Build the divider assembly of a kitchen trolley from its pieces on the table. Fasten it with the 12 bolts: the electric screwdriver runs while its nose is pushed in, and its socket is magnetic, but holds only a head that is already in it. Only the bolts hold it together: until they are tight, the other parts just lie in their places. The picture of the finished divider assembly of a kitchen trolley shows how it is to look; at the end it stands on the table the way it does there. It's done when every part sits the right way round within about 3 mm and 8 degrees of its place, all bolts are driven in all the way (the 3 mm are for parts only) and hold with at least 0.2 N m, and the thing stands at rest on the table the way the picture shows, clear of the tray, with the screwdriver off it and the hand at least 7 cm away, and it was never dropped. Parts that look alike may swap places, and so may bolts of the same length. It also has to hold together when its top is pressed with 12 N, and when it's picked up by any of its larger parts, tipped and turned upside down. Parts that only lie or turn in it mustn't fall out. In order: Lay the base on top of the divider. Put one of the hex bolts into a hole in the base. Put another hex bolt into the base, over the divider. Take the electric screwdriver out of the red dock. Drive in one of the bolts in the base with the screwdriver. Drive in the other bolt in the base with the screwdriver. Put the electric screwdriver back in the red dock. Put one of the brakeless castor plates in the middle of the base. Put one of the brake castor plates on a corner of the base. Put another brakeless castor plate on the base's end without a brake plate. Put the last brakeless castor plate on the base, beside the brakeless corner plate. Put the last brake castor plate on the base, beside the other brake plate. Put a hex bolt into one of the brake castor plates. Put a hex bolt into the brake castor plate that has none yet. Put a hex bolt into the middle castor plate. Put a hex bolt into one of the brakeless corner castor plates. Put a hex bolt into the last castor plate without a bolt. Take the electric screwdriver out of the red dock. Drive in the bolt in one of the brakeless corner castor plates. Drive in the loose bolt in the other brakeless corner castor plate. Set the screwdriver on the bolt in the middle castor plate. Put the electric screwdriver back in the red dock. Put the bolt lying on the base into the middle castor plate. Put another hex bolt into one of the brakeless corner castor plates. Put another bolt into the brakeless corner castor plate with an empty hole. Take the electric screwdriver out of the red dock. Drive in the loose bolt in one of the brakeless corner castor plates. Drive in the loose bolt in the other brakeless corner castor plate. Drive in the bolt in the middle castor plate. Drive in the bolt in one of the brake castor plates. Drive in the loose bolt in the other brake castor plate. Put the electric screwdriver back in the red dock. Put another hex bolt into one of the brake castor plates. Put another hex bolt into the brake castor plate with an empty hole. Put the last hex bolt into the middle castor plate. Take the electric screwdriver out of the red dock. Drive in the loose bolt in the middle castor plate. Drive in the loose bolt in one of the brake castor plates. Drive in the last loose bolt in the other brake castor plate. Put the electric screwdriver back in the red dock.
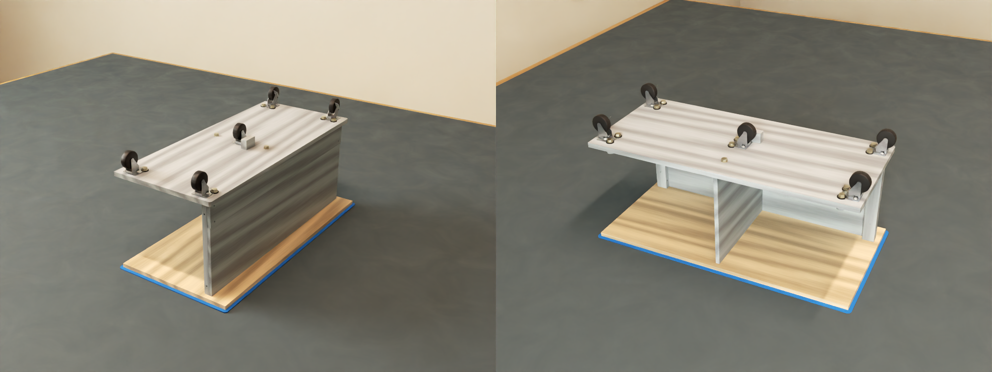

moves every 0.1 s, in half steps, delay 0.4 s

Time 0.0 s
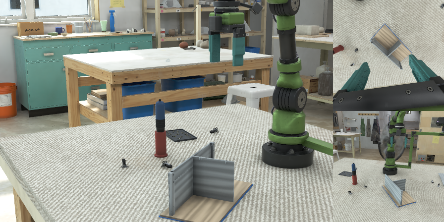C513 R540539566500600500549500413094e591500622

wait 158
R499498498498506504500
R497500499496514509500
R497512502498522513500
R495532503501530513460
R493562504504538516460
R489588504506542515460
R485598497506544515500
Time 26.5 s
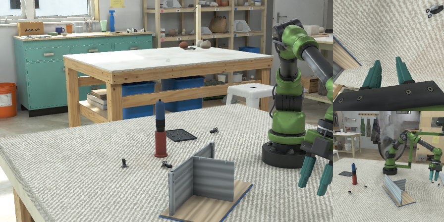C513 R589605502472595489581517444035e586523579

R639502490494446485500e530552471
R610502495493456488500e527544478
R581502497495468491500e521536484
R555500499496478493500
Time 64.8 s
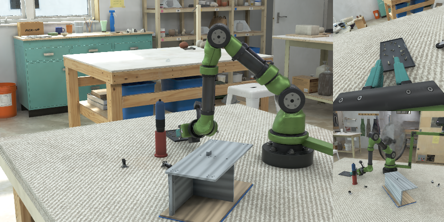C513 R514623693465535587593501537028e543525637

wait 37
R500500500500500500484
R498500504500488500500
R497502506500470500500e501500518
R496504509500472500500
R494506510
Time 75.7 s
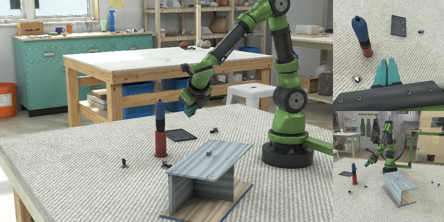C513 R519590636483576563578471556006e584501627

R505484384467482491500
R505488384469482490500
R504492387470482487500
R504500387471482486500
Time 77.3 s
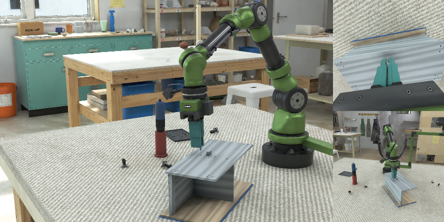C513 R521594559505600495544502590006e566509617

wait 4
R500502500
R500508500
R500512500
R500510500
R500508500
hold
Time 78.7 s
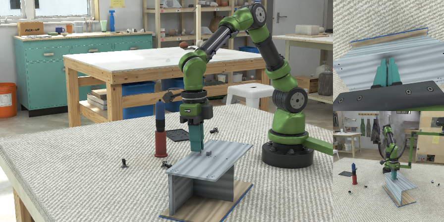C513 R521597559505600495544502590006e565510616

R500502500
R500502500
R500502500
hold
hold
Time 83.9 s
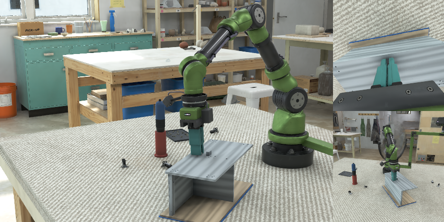C513 R521599559505600495544502590006e564511616

hold
hold
R500496500
R500490500
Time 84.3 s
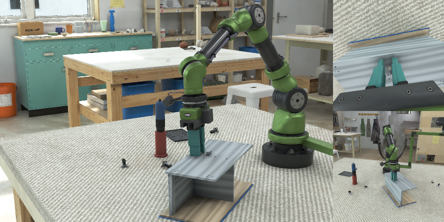C513 R521599559505600495544502590013e564511616

R500484500
R500480500
R500474500
R500472500
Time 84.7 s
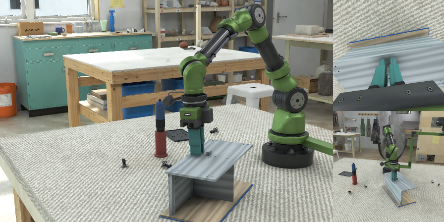C513 R521599559505600495544502590012e564511616

R500482500
R500494500
hold
hold
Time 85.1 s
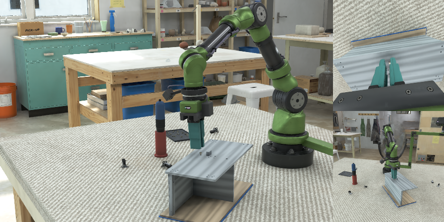C513 R521594559505600495544502590012e565510617

hold
hold
hold
hold
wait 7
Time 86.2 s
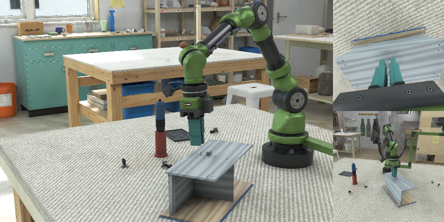C513 R521592559505600495544502590012e566509617

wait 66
R501498502502502499500
R508494514503510494500
R518488527506518487500
R529482543509532479500
R540478553514544471516
R543474559515552466500
R545472559515556462500
R541474555517558461500
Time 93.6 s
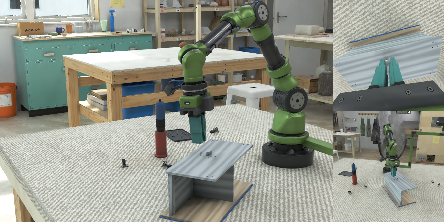C513 R523591562510599497551497586012e567509618

R537478548517560461500
R531480542517560461500
R525482536517560461500
R521486529517560461500
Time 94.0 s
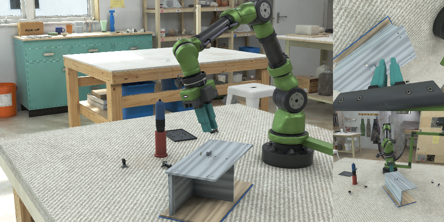C513 R532585574533594498575474560020e570506622

R517490525515558462500
R510492522515558462500
R505494520515560462500
R501496518513560463500
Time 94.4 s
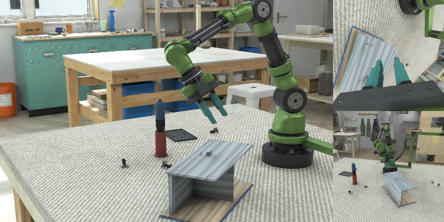C513 R539581583557581488582445518028e570506625

R497500518513558463500
R492502518513558463500
R487504517513560463500
R483506519510560462500
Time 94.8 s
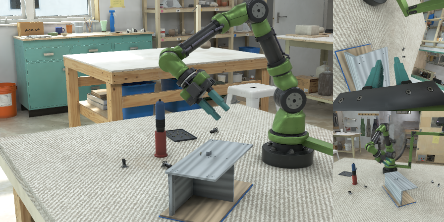C513 R542579588569565466560424477028e568506629

R481508523509558460500
R475510526508558461500
R471512530508560461500
R468512537505560460500
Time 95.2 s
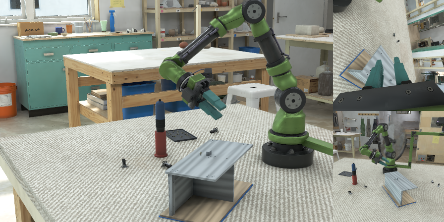C513 R540579592564549441519415450028e567507632

R467514542502558460500
R463518549499558459500
R461522557498560460500
R462524566496560461500
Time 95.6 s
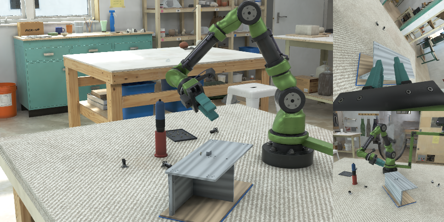C513 R535581598544537418469420448028e566507635

R461524573494560462500
R461526580493560463500
R461528585492562466500
R462532591490562467500e474522519
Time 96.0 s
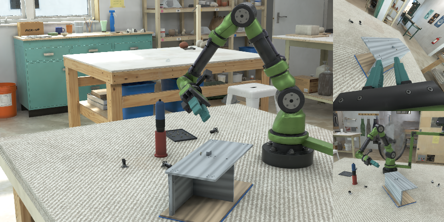C513 R527585609513527404427437473028e563510640

R465534596489562469500
R470536600489564472500
R474540604488566475500
R479540609489566476500
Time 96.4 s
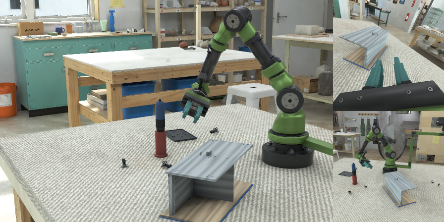C513 R518591627474522406409461516028e558513646

R482540609490564478500
R487542611492562482500
R494544610494562485500e462542506
R499546611495562487500
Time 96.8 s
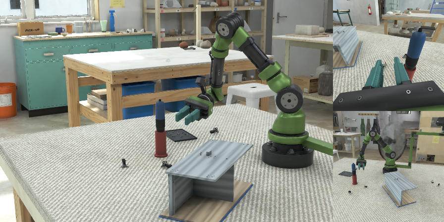C513 R511599649437524426422484561028e552519651

R505546610497562490500
R511542604499558494500
R514540598501552495500
R516536585502544496500
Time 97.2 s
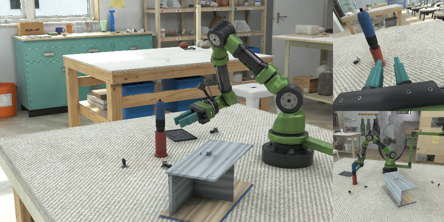C513 R509608674413530461458499591028e545527654

R516528569503538498500
R513522550503528498500
R508516534502520499500e485524495
R504510519
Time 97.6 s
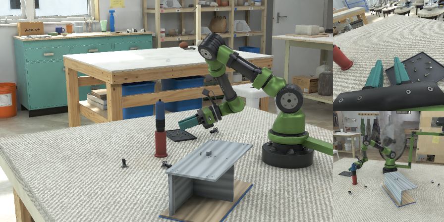C513 R512618698406535500501502600028e538538656

R499504505502504499500
hold
hold
hold
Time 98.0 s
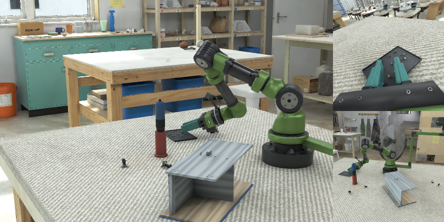C513 R515623710409536521523501597028e534544657

hold
hold
hold
hold
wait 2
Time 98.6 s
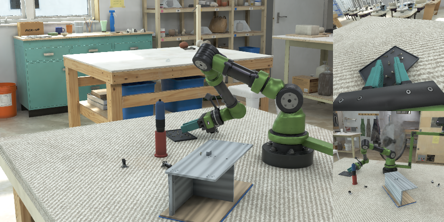C513 R515623711410536523525500597028e534545656

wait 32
R500500500500500500484
R497502499
R494504501
R489504501
R487506501
R488508502
R489508504
R488508502
R489510501
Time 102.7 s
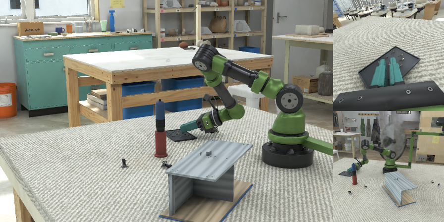C513 R513624711410536523525500597012e533546656

R492510502
R495508503
hold
hold
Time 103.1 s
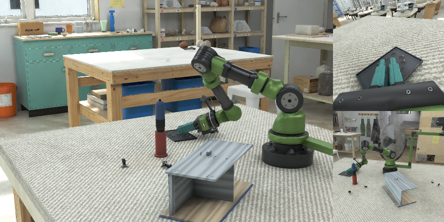C513 R510626712410536523525500597012e533547655

hold
hold
R499502498500500500488
hold
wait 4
